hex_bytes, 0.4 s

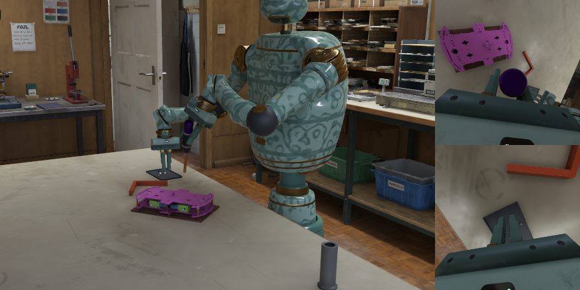R -204 579 2085, 5 98 -17, -94 -1 -33, 10. L -104 392 1788, -49 87 3, -61 -37 70, 31. Base. Camera 626, 0 23 97, 100 -1 0

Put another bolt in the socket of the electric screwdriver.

4E07B07BC8156107DCE84800800800800800800CD8800800800
